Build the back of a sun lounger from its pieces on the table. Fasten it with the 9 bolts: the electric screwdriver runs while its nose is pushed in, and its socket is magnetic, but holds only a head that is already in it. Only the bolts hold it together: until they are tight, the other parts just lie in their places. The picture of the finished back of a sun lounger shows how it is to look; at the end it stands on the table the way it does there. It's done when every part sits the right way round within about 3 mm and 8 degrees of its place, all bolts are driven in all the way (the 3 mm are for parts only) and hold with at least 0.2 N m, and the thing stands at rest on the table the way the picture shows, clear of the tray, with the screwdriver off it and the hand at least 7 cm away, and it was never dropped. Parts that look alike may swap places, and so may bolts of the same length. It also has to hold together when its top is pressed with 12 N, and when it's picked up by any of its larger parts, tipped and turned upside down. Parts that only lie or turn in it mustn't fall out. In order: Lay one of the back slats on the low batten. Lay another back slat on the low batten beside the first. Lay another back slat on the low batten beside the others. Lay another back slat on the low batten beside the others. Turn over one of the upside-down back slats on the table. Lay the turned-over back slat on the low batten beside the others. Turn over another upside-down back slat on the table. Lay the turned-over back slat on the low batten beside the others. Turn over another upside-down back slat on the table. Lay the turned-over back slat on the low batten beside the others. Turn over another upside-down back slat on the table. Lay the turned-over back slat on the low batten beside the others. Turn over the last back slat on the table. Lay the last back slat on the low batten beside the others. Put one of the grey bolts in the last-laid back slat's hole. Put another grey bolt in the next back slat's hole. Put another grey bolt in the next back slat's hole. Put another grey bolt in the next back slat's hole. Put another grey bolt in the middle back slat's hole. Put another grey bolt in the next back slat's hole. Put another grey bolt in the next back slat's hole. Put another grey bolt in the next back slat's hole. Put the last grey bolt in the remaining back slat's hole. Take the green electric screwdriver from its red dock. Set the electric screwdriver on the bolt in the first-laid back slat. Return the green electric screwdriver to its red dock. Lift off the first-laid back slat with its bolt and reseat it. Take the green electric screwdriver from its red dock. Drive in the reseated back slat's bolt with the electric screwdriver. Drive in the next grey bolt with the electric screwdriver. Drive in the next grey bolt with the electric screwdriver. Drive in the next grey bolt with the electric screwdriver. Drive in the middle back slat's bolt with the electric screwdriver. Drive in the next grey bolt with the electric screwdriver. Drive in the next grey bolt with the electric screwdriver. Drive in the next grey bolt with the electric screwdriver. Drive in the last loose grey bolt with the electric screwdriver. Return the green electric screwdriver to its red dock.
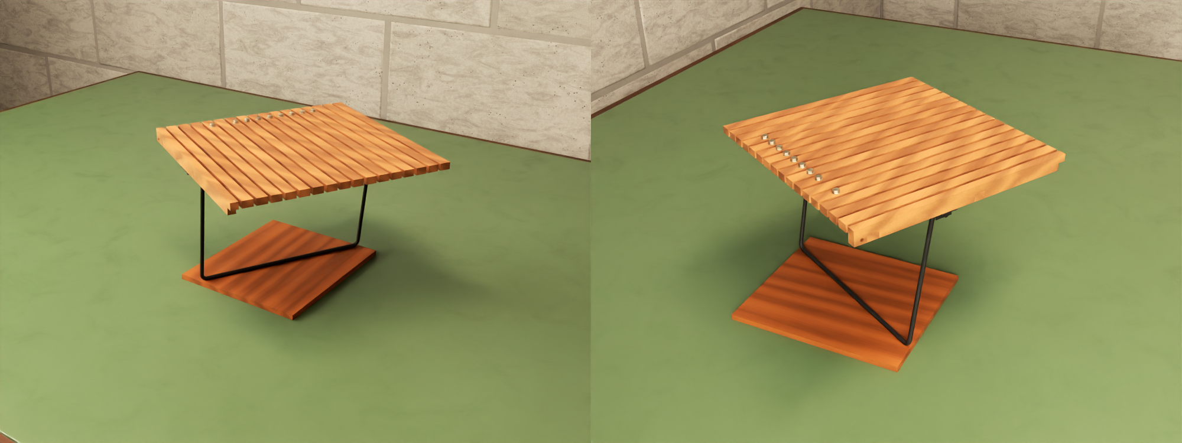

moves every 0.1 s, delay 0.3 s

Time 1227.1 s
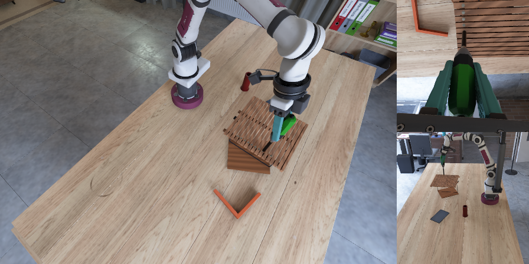C560 R557608310520596480571500570031

hold
hold
hold
hold
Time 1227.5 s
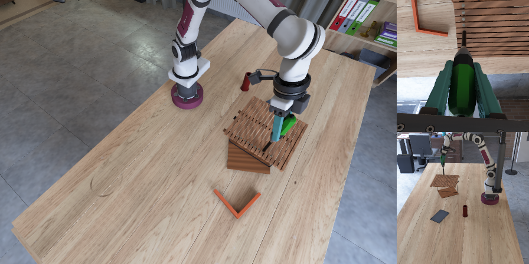C560 R557608310520596480571500570031

hold
hold
hold
hold
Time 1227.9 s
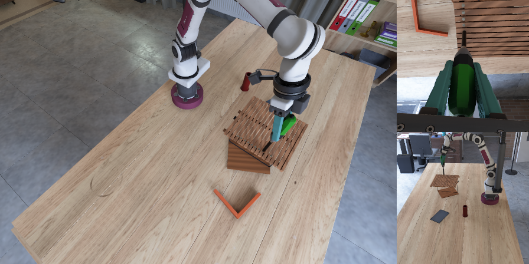C560 R557608310520596480571500570031

hold
hold
hold
hold
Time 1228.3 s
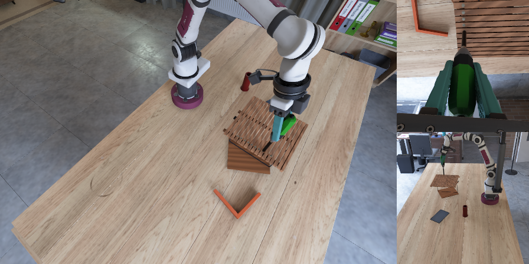C560 R557608310520596480571500570031

hold
hold
hold
hold
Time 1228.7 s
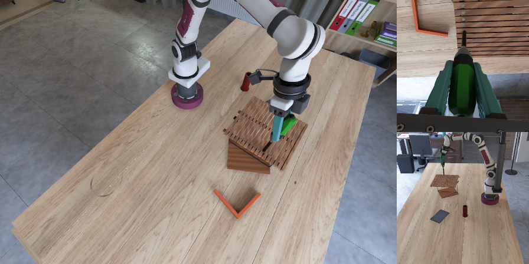C560 R557608310520596480571500570031

hold
hold
hold
hold
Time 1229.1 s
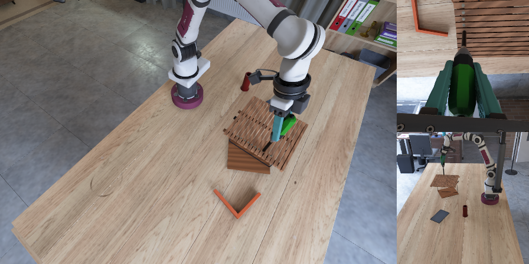C560 R557608310520596480571500570031

hold
hold
hold
hold
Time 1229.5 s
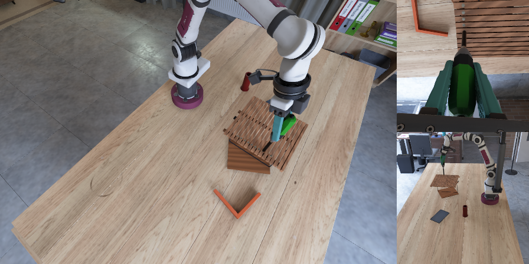C560 R557608310520596480571500570031

hold
hold
hold
hold
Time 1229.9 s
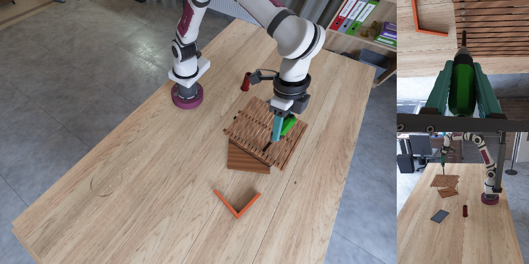C560 R557608310520596480571500570031

hold
hold
hold
hold
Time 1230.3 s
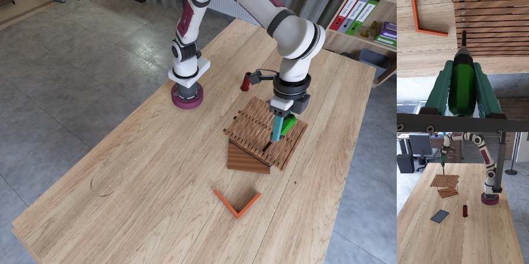C560 R557608310520596480571500570031

hold
hold
hold
hold
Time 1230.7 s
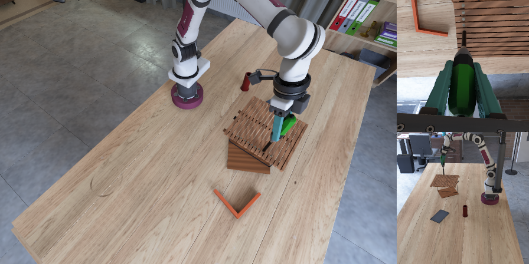C560 R557608310520596480571500570031

hold
hold
hold
hold
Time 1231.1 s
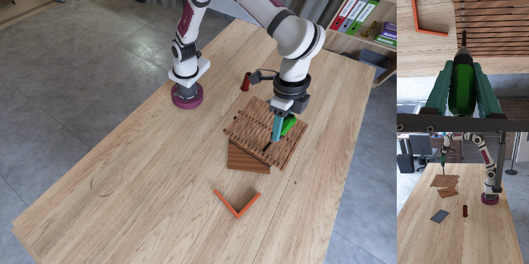C560 R557608310520596480571500570031

hold
hold
hold
hold
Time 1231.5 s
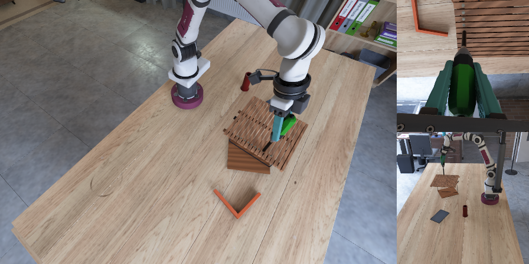C560 R557608310520596480571500570031

hold
hold
hold
hold
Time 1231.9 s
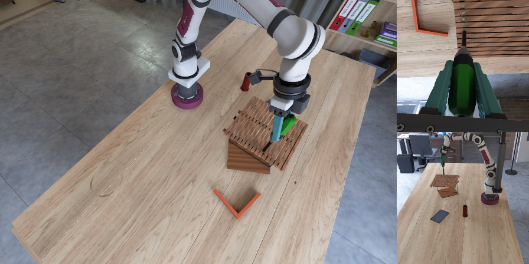C560 R557608310520596480571500570031

hold
hold
hold
hold
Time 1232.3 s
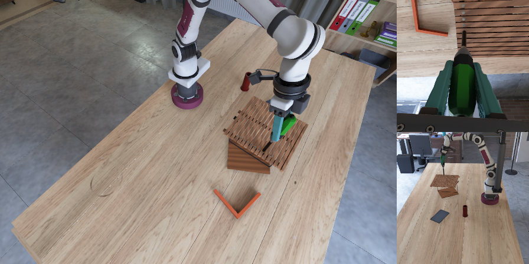C560 R557608310520596480571500570031

hold
hold
hold
hold
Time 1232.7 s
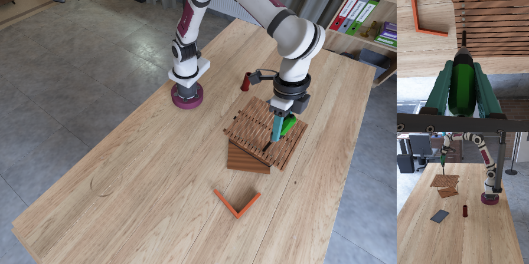C560 R557608310520596480571500570031

hold
hold
hold
hold
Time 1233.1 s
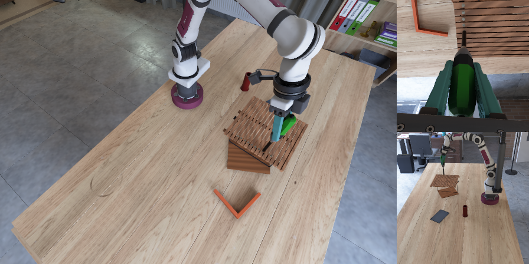C560 R557608310520596480571500570031

hold
hold
hold
hold
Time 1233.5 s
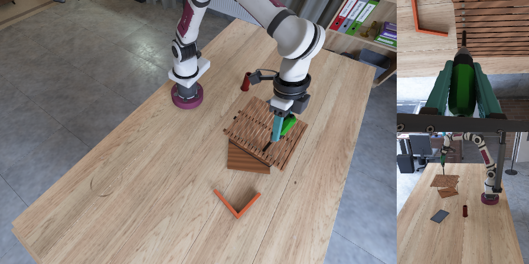C560 R557608310520596480571500570031

hold
hold
hold
hold
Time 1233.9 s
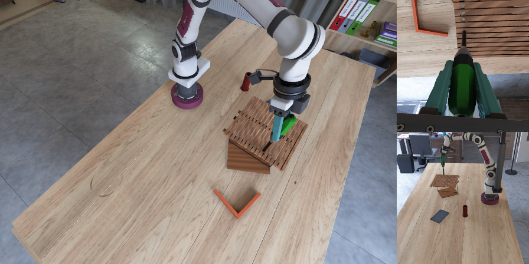C560 R557608310520596480571500570031

hold
hold
hold
hold
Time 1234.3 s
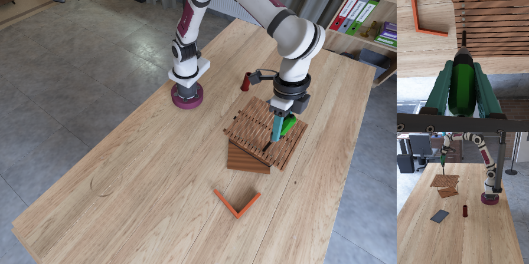C560 R557608310520596480571500570031

hold
hold
hold
hold
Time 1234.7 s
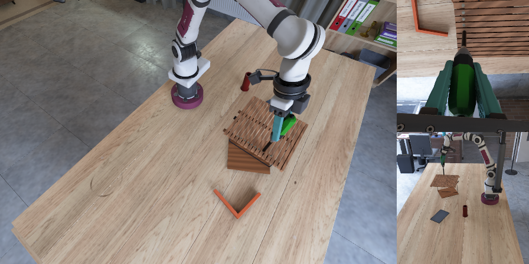C560 R557608310520596480571500570031

hold
hold
hold
hold
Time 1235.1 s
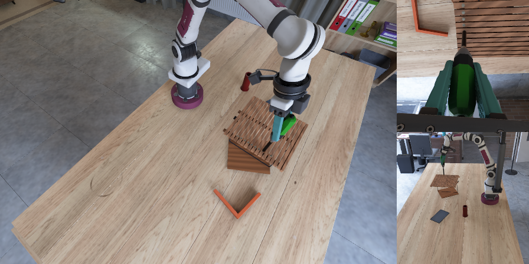C560 R557608310520596480571500570031

R499499500
R499498500
R500496500
R500493500
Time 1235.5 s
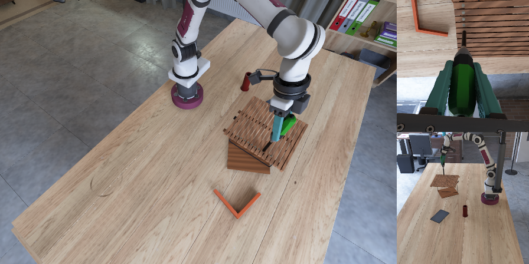C560 R557608310520596480571500570031

R500490499
R500490498
R500494499
hold
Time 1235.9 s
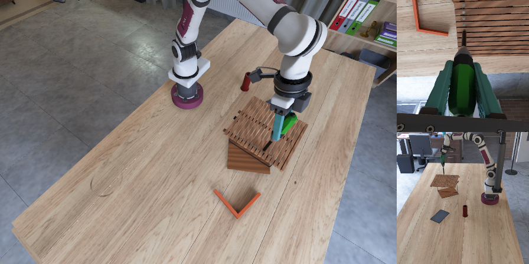C560 R557605310520596479571500570031

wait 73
R500500500
R500503501
R499506502
R499506502
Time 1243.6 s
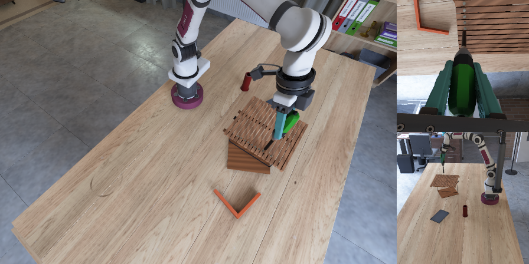C560 R557604309520596479571500570031

R500505501
R501503501
R500501501
R500500500
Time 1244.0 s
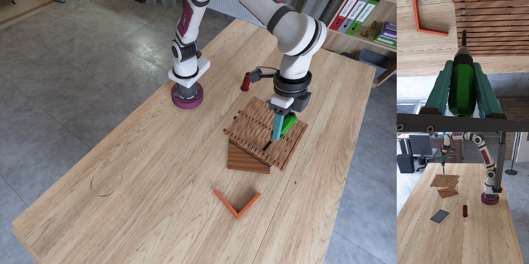C560 R557606310520596479571501570031

R500500500
hold
hold
hold
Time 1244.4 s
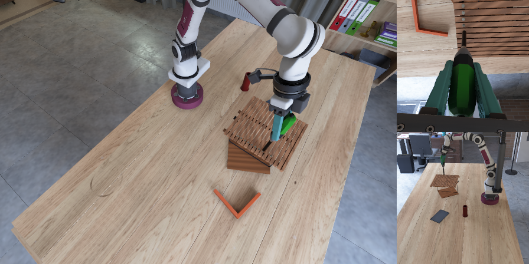C560 R557607310520596479571500570031

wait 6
R500500500
R499502500
R499503500
hold
hold
hold
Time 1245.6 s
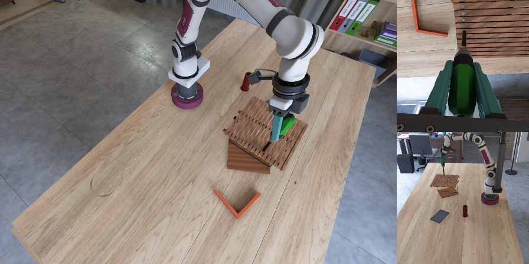C560 R557608310520596479571500570031

hold
hold
hold
hold
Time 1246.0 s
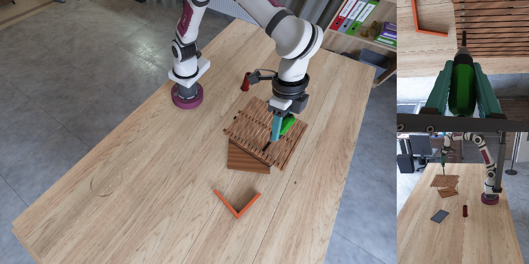C560 R557608310520596479571500570031

hold
hold
hold
hold
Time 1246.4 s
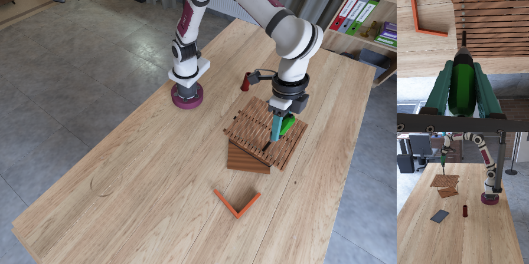C560 R557608310520596479571500570031

hold
hold
R500501499
hold
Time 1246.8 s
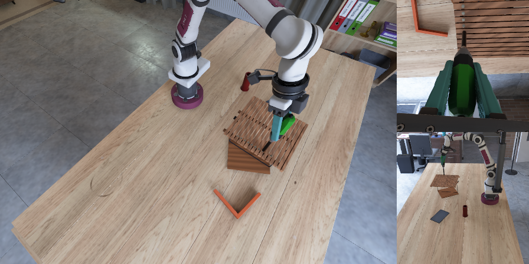C560 R557608310520596479571500570031

hold
R500503500
R500504500
hold
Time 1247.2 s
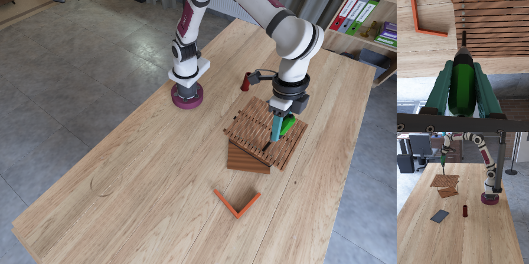C560 R557608310520596480571500570031

R500503500
hold
R499504500
R500504500
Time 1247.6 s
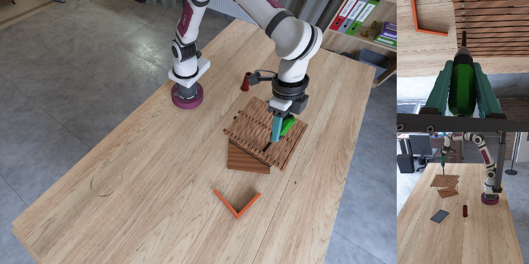C560 R557608310520596479571500570031

R501504500
R501504500
hold
hold
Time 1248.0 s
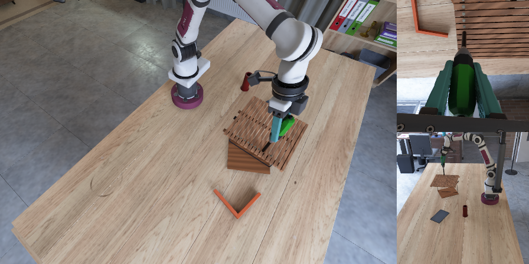C560 R557609310519596480571501570031

R500504500
hold
hold
hold
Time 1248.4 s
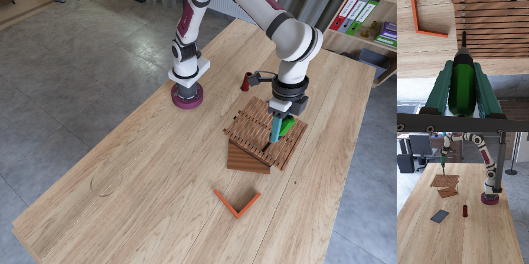C560 R557609310519596479571501570031

R501504499
hold
hold
R500504500
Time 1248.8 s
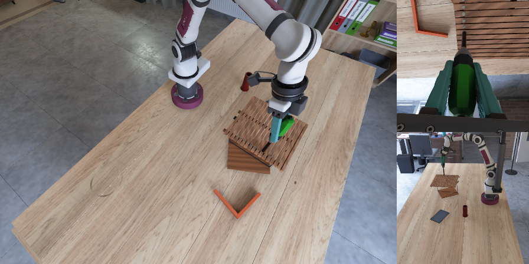C560 R557609310520596479571501570031

hold
hold
hold
hold
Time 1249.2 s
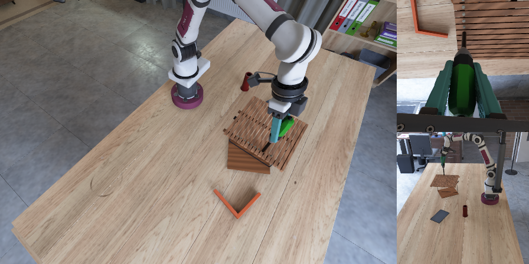C560 R557610310519596480571501570031

hold
hold
R500504500
hold
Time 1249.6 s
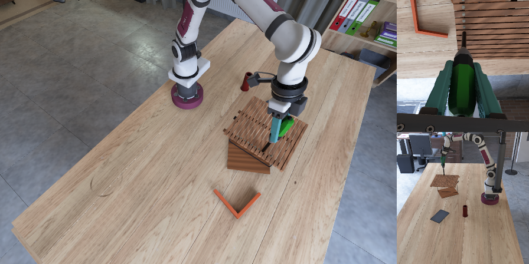C560 R557610310520596480571500570031

hold
hold
R501504500
hold
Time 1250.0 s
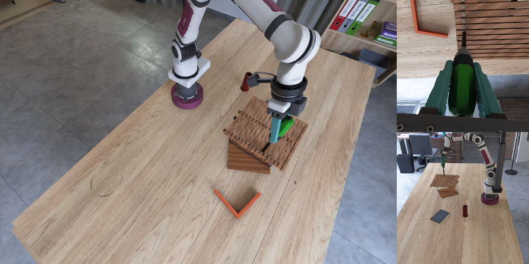C560 R557610310520596479571500570031

hold
hold
hold
R500504500
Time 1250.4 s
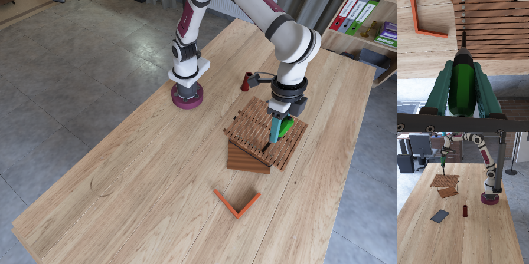C560 R557610310519596479571501570031

hold
hold
hold
hold
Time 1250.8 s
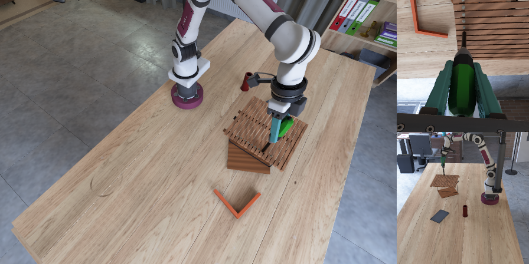C560 R557610310520596479571501570031

hold
R501504500
hold
R500504499
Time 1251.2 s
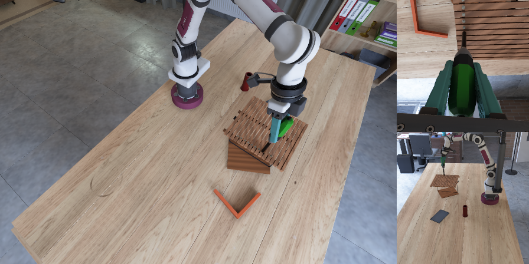C560 R557610310520596479571501570031

hold
hold
hold
hold
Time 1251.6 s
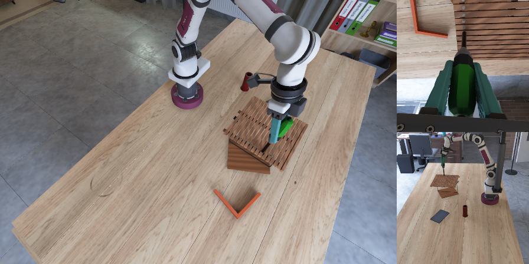C560 R557610310520596480571500570031

hold
hold
hold
hold
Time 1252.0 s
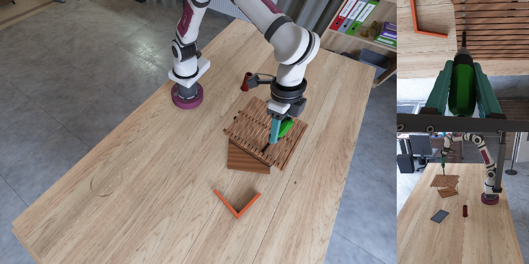C560 R557610310520596480571500571031

hold
hold
hold
hold
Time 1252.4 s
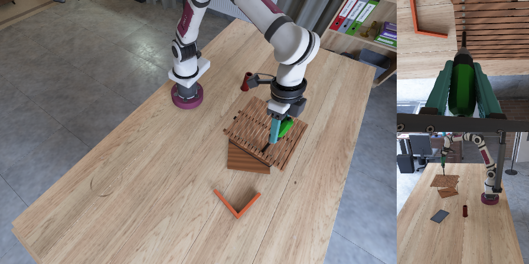C560 R557610310520596480571500570031

hold
hold
hold
hold
